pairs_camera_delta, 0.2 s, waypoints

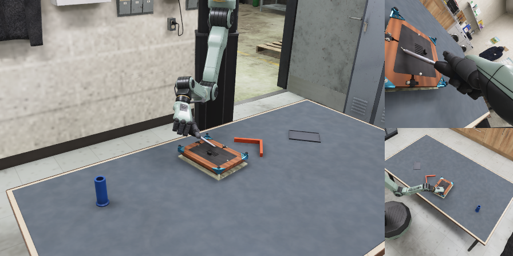R -53 53 1616, -23 95 23, 12 26 -96, 0, tips 81 114 94, 28 40 87, 7 37 71, -16 37 60. Base. Camera 836, 1 -90 -44

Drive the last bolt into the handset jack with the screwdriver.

position x=+2 y=-1 z=+1 rotation rx=+0.0 ry=+0.9 rz=+0.4 thumb thumb_x=-2 thumb_y=+0 thumb_z=+1 index index_x=+0 index_y=+1 index_z=-7 middle middle_x=+0 middle_y=+4 middle_z=-2 ring ring_x=+0 ring_y=+2 ring_z=-2 | base forward=+0 left=+0 turn_left=+0.0
